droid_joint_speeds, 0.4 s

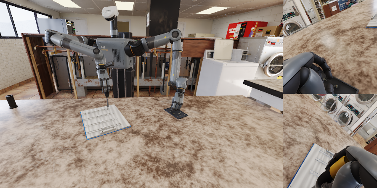R joints 94 44 -88 123 -126 59 -102, 388 83 926, 1 3 -100, 82 57 3, 27, tips 17 27 123, 26 70 124, 6 70 124, -14 42 56. L joints 57 119 -130 114 66 24 38, 288 538 782, 7 -28 -96, -98 -17 -2, 1, tips 17 -34 107, 25 -59 109, 6 -44 75, -13 -40 66. Torso joints 634. Base. Camera 1150 526 1245, -90 -23 -38, -26 97 2

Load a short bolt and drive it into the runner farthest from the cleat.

[0.00, 0.00, 0.00, 0.00, 0.00, 0.00, 0.00, 0.88, 0.000, 0.000, 0.000, 0.000, 0.000, 0.000, 0.000, 0.000, 0.000, 0.000, 0.000, 0.000, 0.00, 0.00, 0.00, 0.00, 0.00, 0.00, 0.00, 0.99, 0.000, 0.000, 0.000, 0.000, 0.000, 0.000, 0.000, 0.000, 0.000, 0.000, 0.000, 0.000, 0.000, 0.000, 0.000, 0.000]
